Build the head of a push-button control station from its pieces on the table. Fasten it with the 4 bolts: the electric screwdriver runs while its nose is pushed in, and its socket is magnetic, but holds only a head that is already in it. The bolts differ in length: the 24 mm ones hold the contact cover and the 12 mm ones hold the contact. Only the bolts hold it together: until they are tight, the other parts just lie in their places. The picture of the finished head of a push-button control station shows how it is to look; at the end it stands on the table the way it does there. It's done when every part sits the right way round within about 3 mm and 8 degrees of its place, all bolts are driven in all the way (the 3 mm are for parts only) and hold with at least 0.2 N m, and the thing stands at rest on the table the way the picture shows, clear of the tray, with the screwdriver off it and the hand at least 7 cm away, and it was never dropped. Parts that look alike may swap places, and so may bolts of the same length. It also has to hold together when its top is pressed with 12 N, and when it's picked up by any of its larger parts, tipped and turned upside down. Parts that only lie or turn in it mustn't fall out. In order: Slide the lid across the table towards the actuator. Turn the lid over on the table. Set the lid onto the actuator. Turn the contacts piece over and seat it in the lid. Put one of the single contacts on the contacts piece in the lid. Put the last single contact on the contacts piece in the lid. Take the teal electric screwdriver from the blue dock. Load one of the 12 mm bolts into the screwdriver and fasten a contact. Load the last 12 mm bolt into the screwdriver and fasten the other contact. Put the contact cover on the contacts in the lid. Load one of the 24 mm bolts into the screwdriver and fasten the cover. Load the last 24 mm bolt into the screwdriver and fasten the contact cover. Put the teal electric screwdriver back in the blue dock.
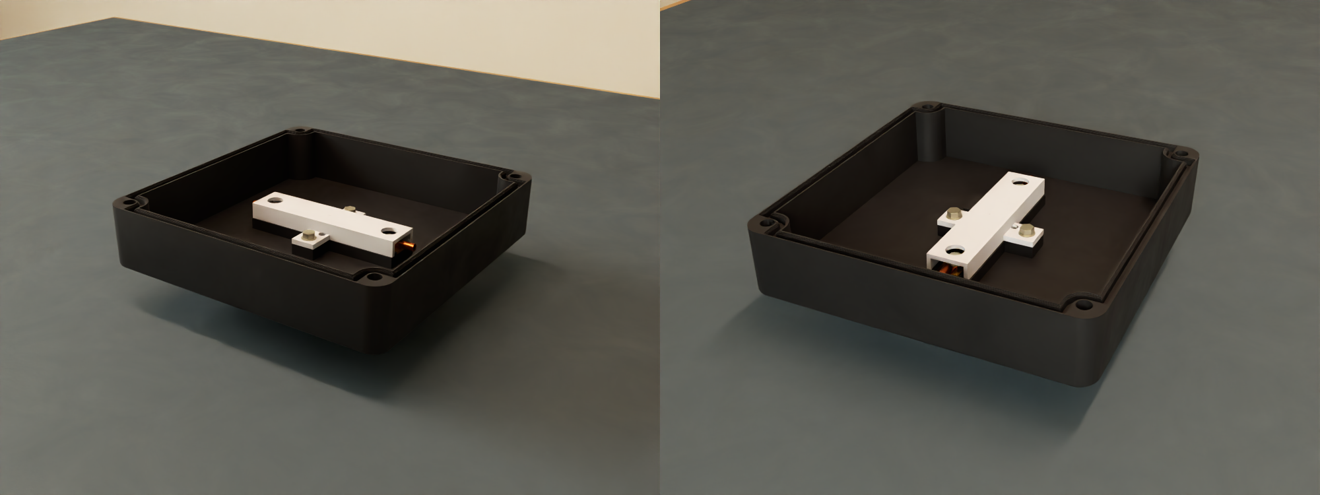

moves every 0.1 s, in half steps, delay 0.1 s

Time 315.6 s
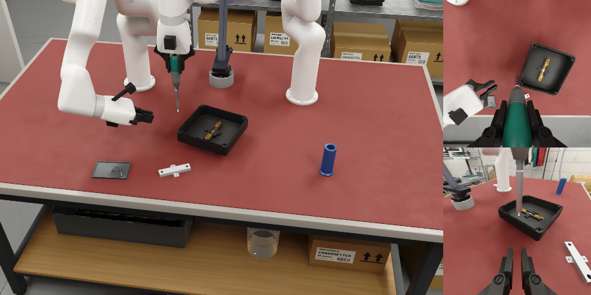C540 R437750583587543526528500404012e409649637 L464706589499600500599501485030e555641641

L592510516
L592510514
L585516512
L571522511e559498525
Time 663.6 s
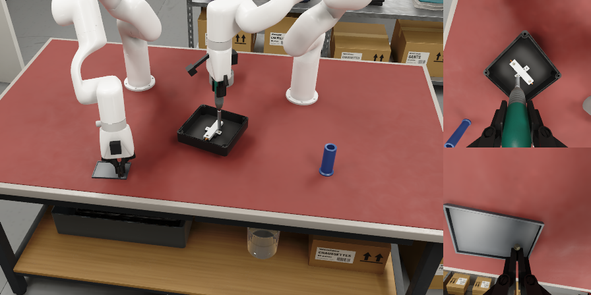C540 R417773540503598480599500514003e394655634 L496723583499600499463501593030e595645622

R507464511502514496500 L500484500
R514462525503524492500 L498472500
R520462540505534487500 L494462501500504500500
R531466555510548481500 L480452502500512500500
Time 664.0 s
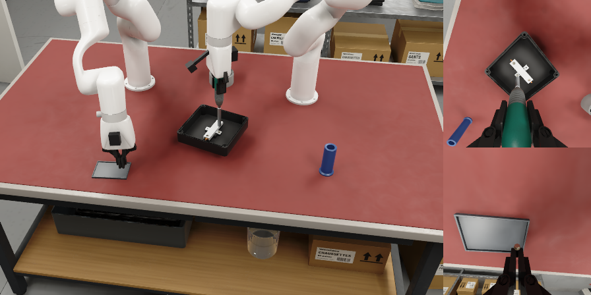C540 R419766544504598480600496501003e395650639 L496719583499600498464501593030e596645623

R538470567518560472500 L466450505500520500500
R541478575525566464500 L452450506500530500500
R543482574532562457500 L442456505500536500500
R541482571540556450500 L426462507500544500500
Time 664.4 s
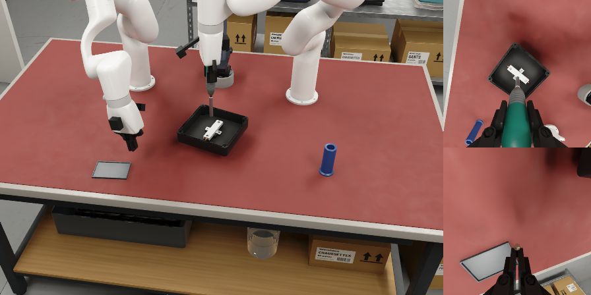C540 R427760559519598489587478456003e400643650 L488708583498600499481501598030e590645622

R538480565545550446500 L416464508498550500500
R536480559553544441500 L412464508498554502500
R537480555559536438500 L412462508498554502500
R533478549560528436500 L418468508500550502500
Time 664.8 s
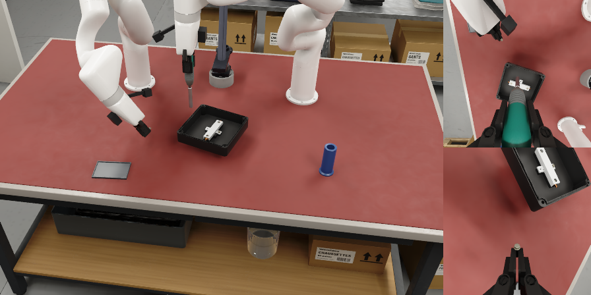C540 R435756572554584508554472421003e396643654 L471701585498600500518501598030e575646617

R531478549562524436500 L421472509500546502500
R530482541555518445500 L434488506498540500500
R533486533544510456500 L447500509498532500500
R530492525533506467500 L462510505498522502500
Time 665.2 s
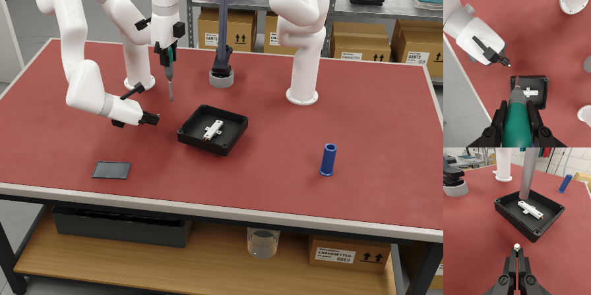C540 R443751582585547524531492405003e379652649 L455697587497600500549501587030e559652611

R526494518520504478500 L478514502500512502500
R523496512511502489500 L490514501500506500500e495512488
R517500506504500496500 L498514500500502500500
hold
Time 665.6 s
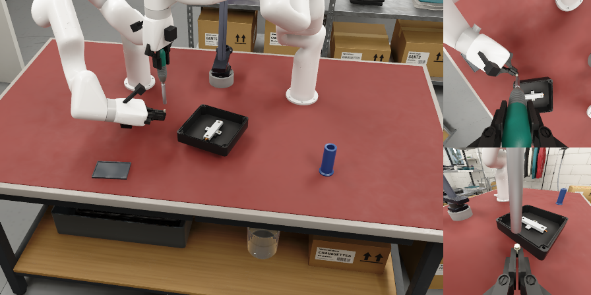C540 R447751586591532527529500404003e373658645 L451700587497600500556501583030e554656609

hold
L500498502
R500500500
hold
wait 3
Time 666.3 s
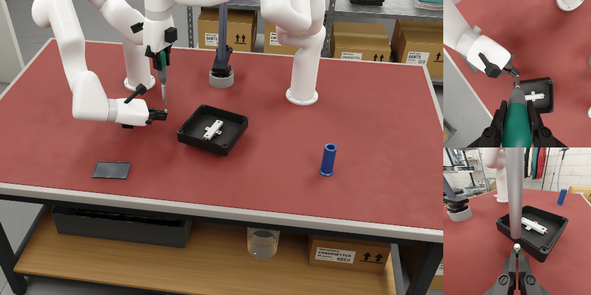C540 R448751586591531527529500404003e373659645 L451701587497600500556501583030e555656609

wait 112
L500502500
L500508500
L502514500
L502518498
L500518498
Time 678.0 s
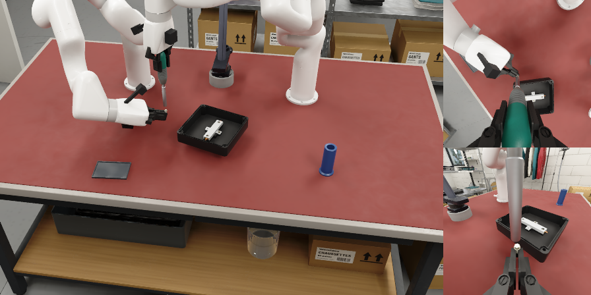C540 R448751586591531527529500404003e373658645 L451703587497600500556501583030e555656608

L500516500
L502508500
L500504500
hold
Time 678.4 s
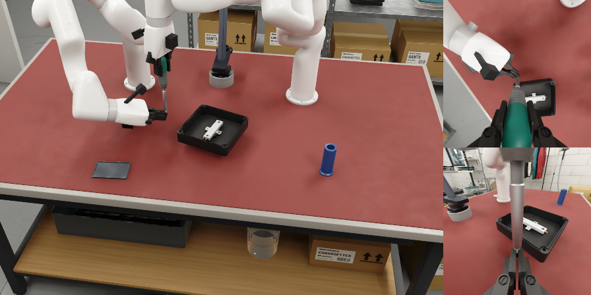C540 R448751586591531527529500404003e373658645 L452706587497600500556501583030e556656608

hold
hold
hold
hold
hold
hold
hold
hold
L500500500
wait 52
L502500502500494500500
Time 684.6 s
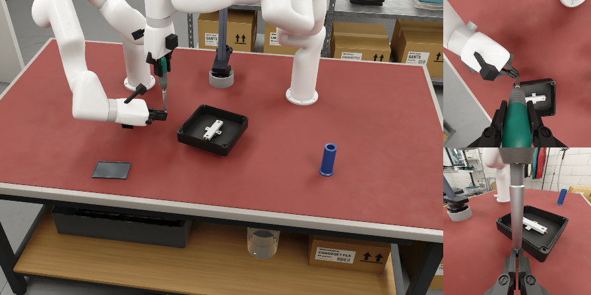C540 R448751586591532527529500404003e373658645 L452706587497600500556501583030e556657608

L502500502500484500500
L502500502500494500500
L502500502500516500500
L500500500500510500500
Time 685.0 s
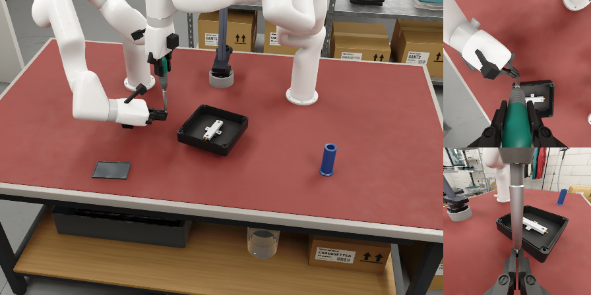C540 R449751586591532527529500404003e373658645 L452706587497600500553502585030e557656608

L496500498502488500500
L496502498502492500500
R500498500 L498500500500514500500
L500500500500538500500
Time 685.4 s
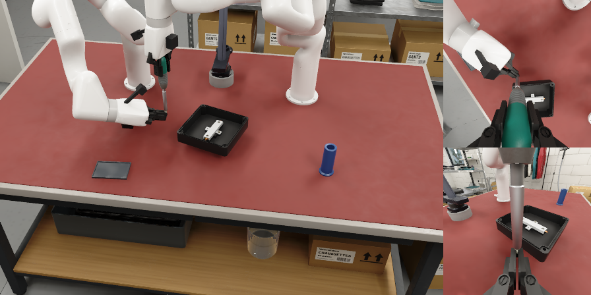C540 R448751586591532527529500404003e373658645 L451706587497600500552501585030e556656608

L502500500500554500500
L502502500502566500500e502516480
L502502500502572500500
L502502500500572500500
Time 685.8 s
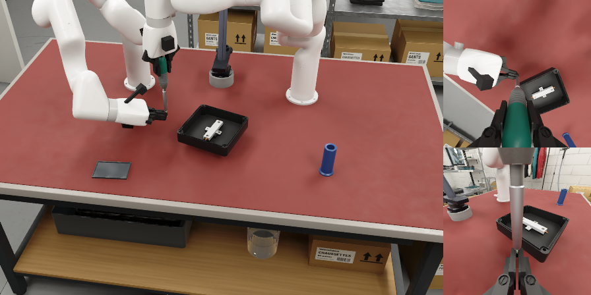C540 R449751586591532528529500404003e373658645 L452706587498600501584501555030e556658606

L500500500500574500500
L500498502500574500500
L500498500502574500500e493520485
L500498500502550500500
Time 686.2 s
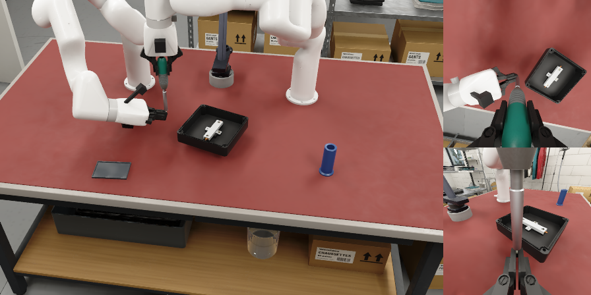C540 R449750586591531527529500404003e373658645 L452707587498600502600502508030e556661603

L500498500502522500500
hold
hold
hold
hold
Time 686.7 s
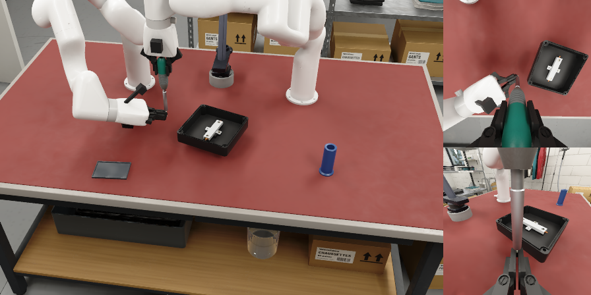C540 R449750586591531527529500404002e373658645 L452707587499600503599502486030e555663601

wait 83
R500502500500500500514
R500502500500500500506
hold
hold
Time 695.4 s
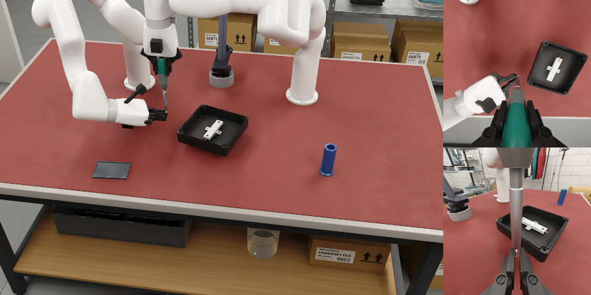C540 R448751586591531527529500404012e373659645 L452707587499600503599502486030e555663602

R500498500
R494498499
R486500495
R473500492
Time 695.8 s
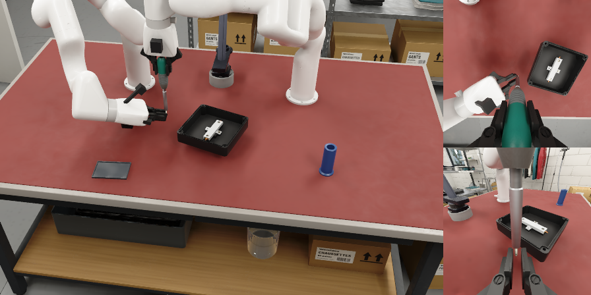C540 R448750586591531528529500404012e373659645 L452707587499600503599502486030e555663602

R461496490500500502500
R446490483499500508500 L504494500498498500500
R434482478495500513500 L508488501498492500500
R430476478494500517500 L518478500500482500500
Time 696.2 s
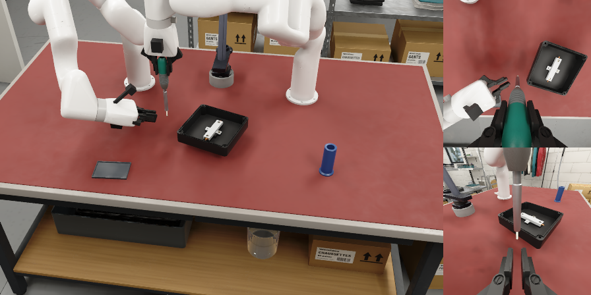C540 R438749583590535527528500404012e372658646 L453706587499600502599502487030e555663602

R430470478494500523500 L532476499500472500500
R428462477492500527500 L552474497500452500500
R430462480492498527500 L567478504502438500500e570468514
R440466483492498525500 L579488503500430500500
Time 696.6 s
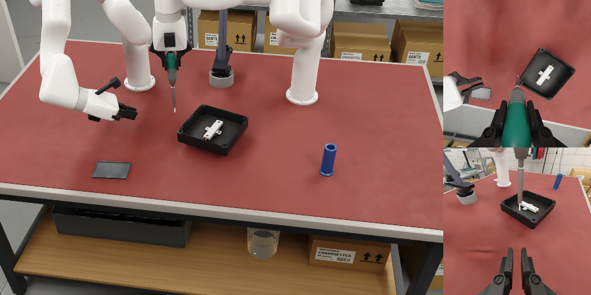C540 R422742578582551524528500404012e377652651 L461701587498600502599502515030e562658604

R450474485494500521500 L582506498500428498500
R465482489497500514500 L578524501502428500500
R477488492499498510500 L574542499502432500500e578486523
R490494497498498504500 L562554498502444500500
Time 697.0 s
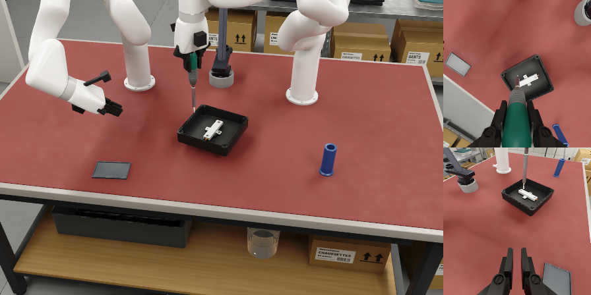C540 R412737575575563522528500404012e382648654 L478704587497600501577502564030e580651609

L544556502502460500500
L528548501500476500500
L516538501500488500500
L506526499
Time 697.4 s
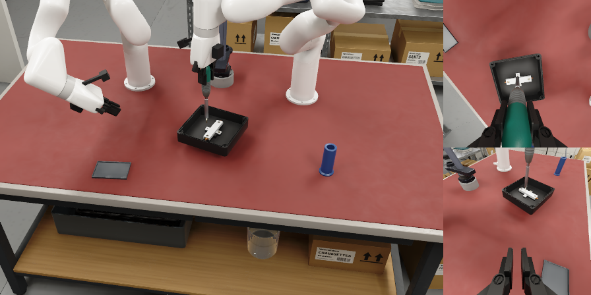C540 R412737575574564522529500404012e383648654 L486715588497600500558502582030e591651612

L502518498
L498506500500500500500
L498500500
hold
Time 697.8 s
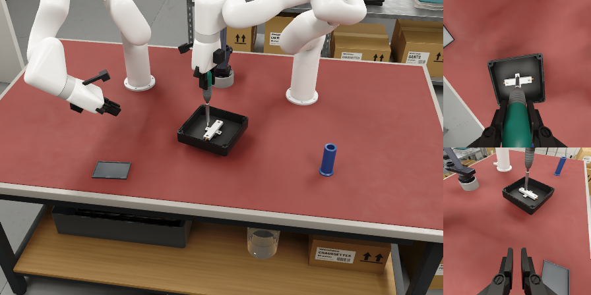C540 R412737575574564522529500404012e383648654 L487719588497600500557501582030e592651612

hold
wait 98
L500500500
L500502498
hold
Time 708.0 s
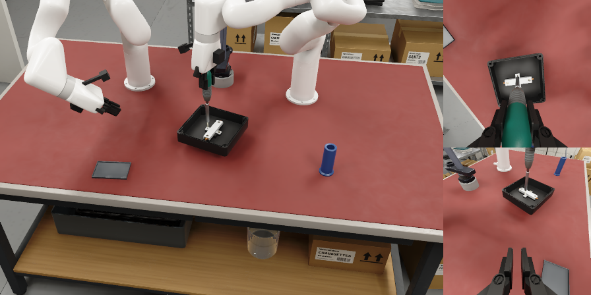C540 R412737575574564522529500404012e383648654 L487719587497600500557501582030e592651612

L498502500
L498502500
L500504500
hold
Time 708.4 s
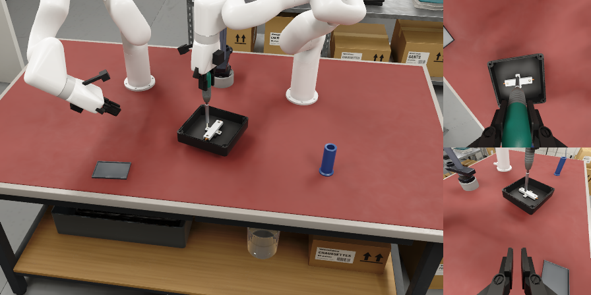C540 R412737575574564522529500404012e383648654 L486720587497600500557501582030e592651611

L502502500
hold
L500502500
hold
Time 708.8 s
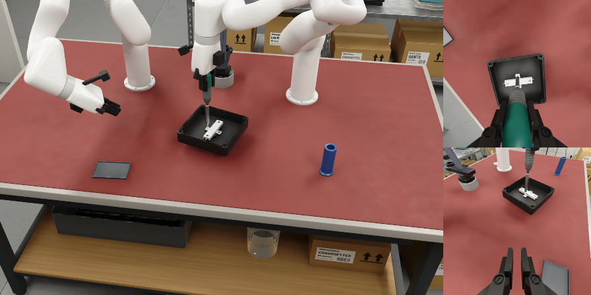C540 R412737575574564522529500404012e383648654 L487720587497600500557501582030e592651611

hold
hold
hold
hold
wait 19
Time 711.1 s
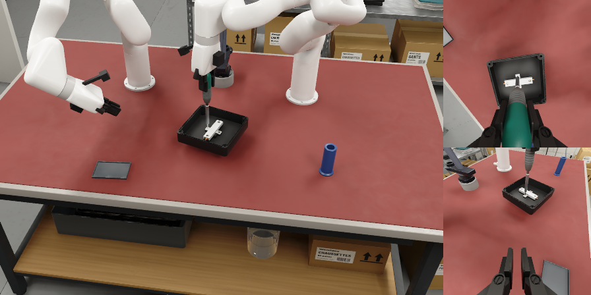C540 R412737575574564522529500404012e383648654 L487721587497600500557501582030e592651611

hold
hold
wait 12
L500500500
L500504500
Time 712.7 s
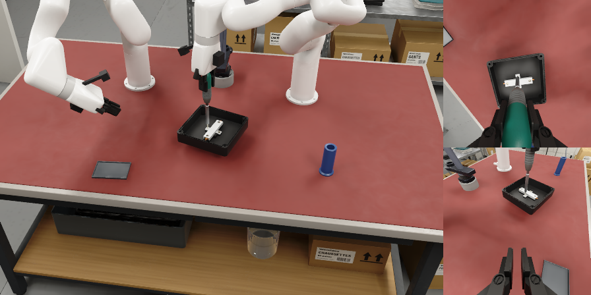C540 R412737575574564522529500404012e383648654 L487721587497600500557501582030e592651611

L500508500
L500510500
L498508500
L500506500
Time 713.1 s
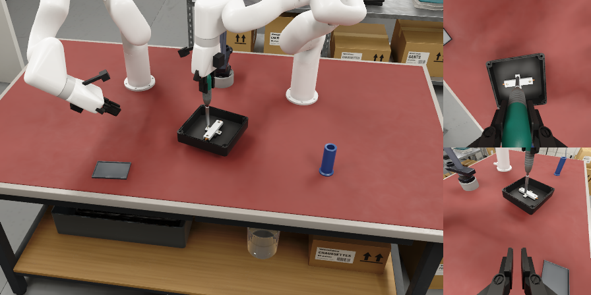C540 R412737575574564522529500404012e383648654 L487722587497600500557501582030e592651611

L500504500
hold
L500502498
hold
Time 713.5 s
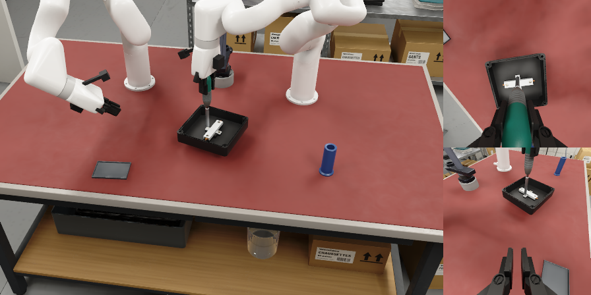C540 R412737575574564522529500404012e383648654 L486724587497600501557501582030e592651611

L500502500
hold
hold
hold
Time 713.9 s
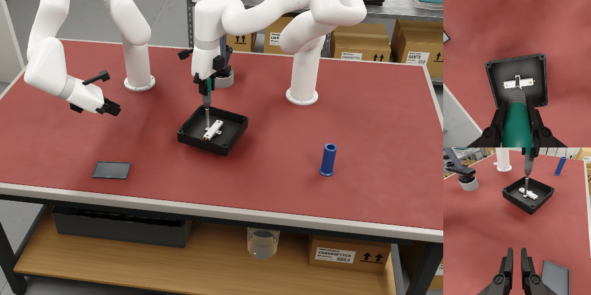C540 R412737575574564522529500404012e383648654 L487724587497600501557501582030e591652611

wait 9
L500504500
L500510500
L500512500
L500514500
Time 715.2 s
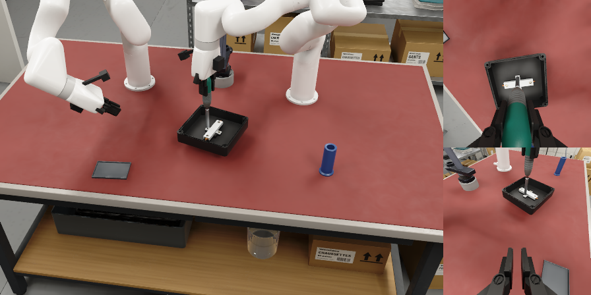C540 R412737575574564522529500404012e383648654 L486725587497600501557501582030e591652611

hold
hold
hold
L500510500500500502500
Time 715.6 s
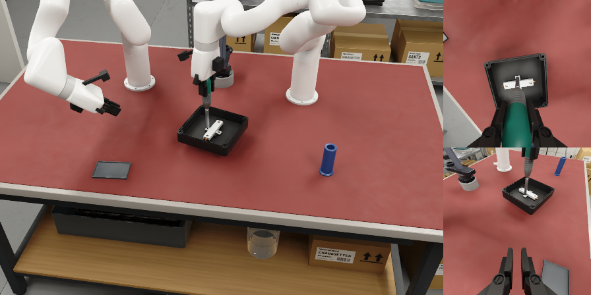C540 R412737575574564522529500404012e383648654 L486725587498600501557501582030e591652610

hold
L502512500
hold
hold
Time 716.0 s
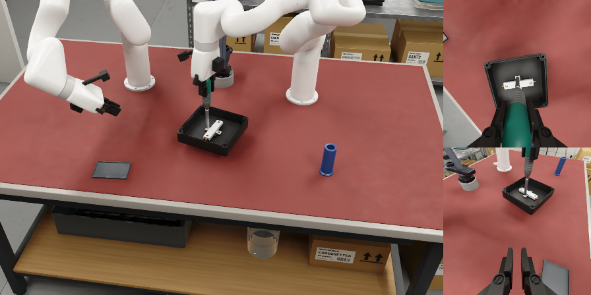C540 R412737575574564522529500404012e383648654 L486726587497600501557501582030e591652610

hold
hold
L500510500
hold
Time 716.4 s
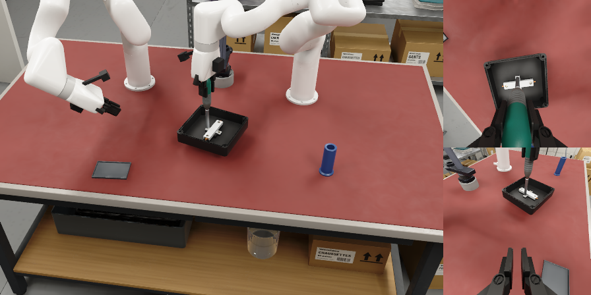C540 R412737575574564522529500404012e383648654 L486726587497600501557501582030e591652610

L500512500
hold
L502510500
hold
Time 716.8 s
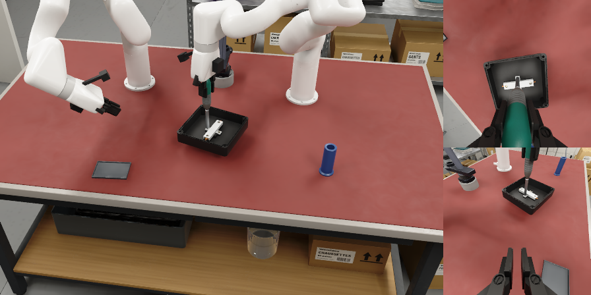C540 R412737575574564522529500404012e383648654 L486726587498600501557500582030e591652610

hold
hold
L500512500
hold
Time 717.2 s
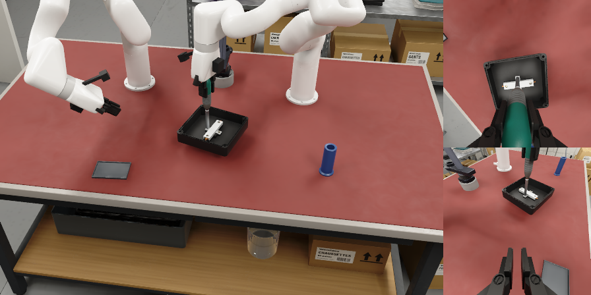C540 R412737575574564522529500404012e383648654 L486726587497600501557501582030e591652610

hold
hold
hold
hold
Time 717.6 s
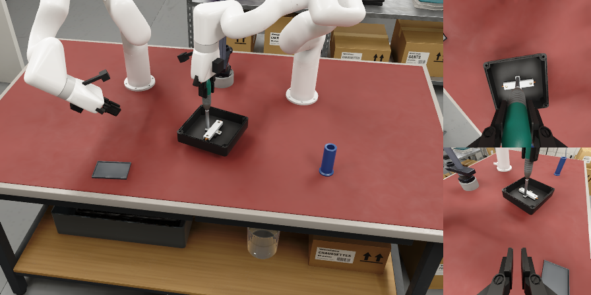C540 R412737575574564522529500404012e383648654 L486727587498600501557500582030e590652610

L502510502
hold
L500512500
hold
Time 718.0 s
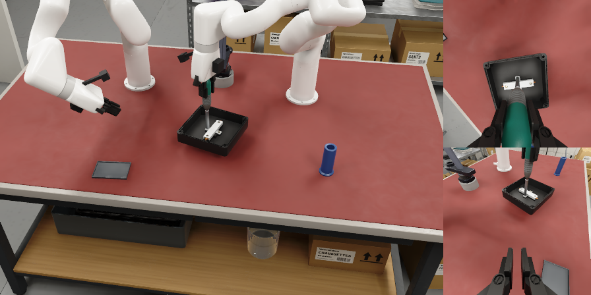C540 R412737575574564522529500404012e383648654 L486727587497600501557501582030e591652610

hold
hold
hold
hold
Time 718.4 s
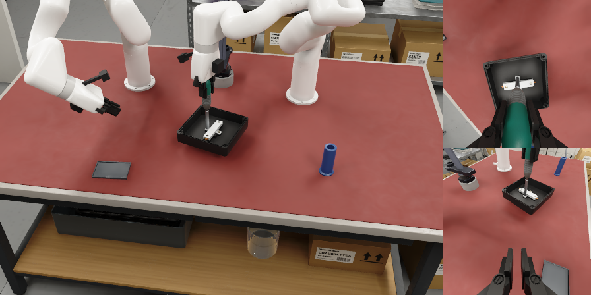C540 R412737575574564522529500404012e383648654 L486727587498600501557500582030e590652610

hold
L502510502
hold
hold
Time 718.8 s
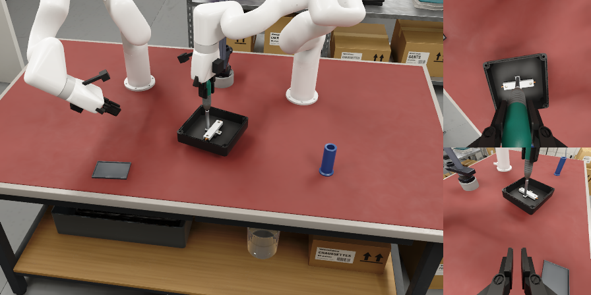C540 R412737575574564522529500404012e383648654 L486727587498600501556500583030e591652610

L500510500
hold
hold
hold
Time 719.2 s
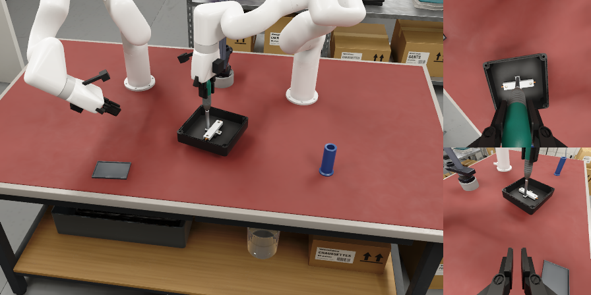C540 R412737575574564522529500404012e383648654 L486727587498600501557500582030e591652610

L500512500
hold
hold
L502510502
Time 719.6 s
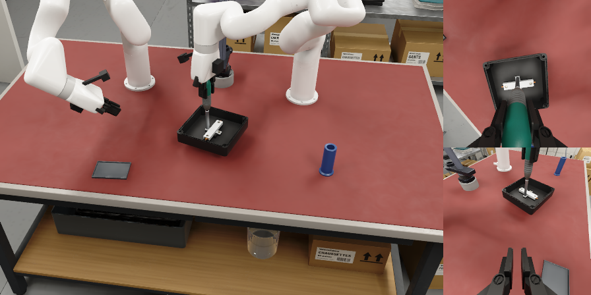C540 R412737575574564522529500404012e383648654 L486727587498600501557500582030e590652610

hold
hold
L500510500
hold
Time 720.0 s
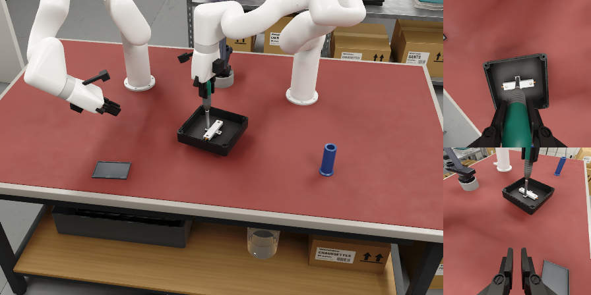C540 R412737575574564522529500404012e383648654 L486727587498600501557501582030e591652610

hold
hold
Le486466547
hold
hold
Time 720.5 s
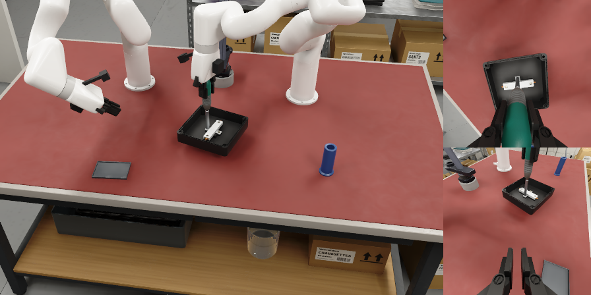C540 R412737575574564522529500404012e383648654 L486727587497600502557500582030e589649614

hold
L502506500
L502502500
L502494500
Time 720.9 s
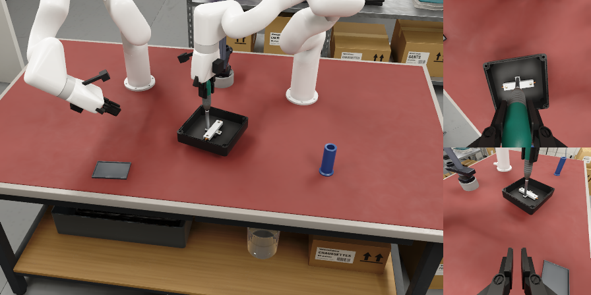C540 R412737575574564522529500404012e383648654 L486727587497600501557501582030e589647616

L502484500
L502480500
L500476498
L500486500
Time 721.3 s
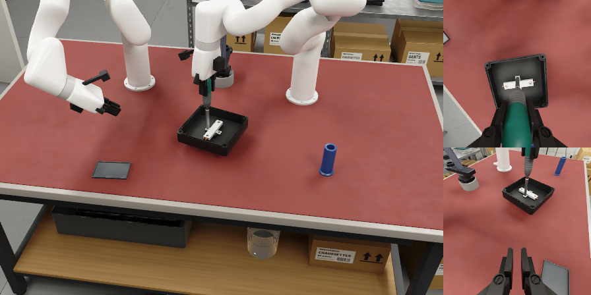C540 R412737575574564522529500404012e383648654 L487724587496600501557502582030e590647617

L500494500
hold
hold
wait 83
L500492500
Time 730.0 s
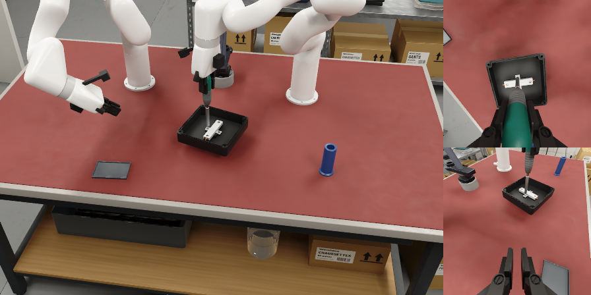C540 R412737575574564522529500404012e383648654 L486723587497600501557501582030e590647617

L500486500
L500474498
L504464496
L511456489
